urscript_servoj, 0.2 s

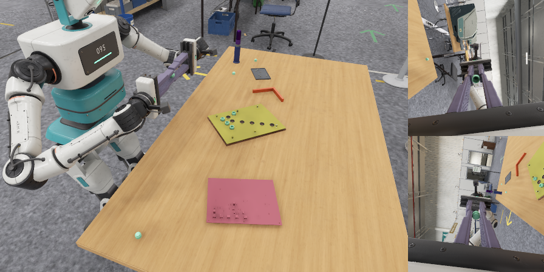R joints 47 48 -41 110 138 -48 29, 430 -17 360, 0 100 0, 0 0 -100, 19. L joints 38 36 -25 110 121 -58 41, 429 10 361, 0 -100 0, 0 0 100, 28. Torso joints 330. Base. Camera 824 -743 783, -27 72 -64, 94 35 0
servoj([0.8284, 0.8441, -0.7188, 1.9179, 2.4035, -0.8455, 0.5114]) # right
rq_move(218) # right
servoj([0.6643, 0.6354, -0.4438, 1.9226, 2.1106, -1.0171, 0.7127]) # left
rq_move(198) # left
set_torso([0.330])
set_base([0.000, 0.000, 0.0000])

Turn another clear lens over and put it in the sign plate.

rq_move(227) # right
servoj([0.6667, 0.6320, -0.4484, 1.9236, 2.1057, -1.0127, 0.7168]) # left
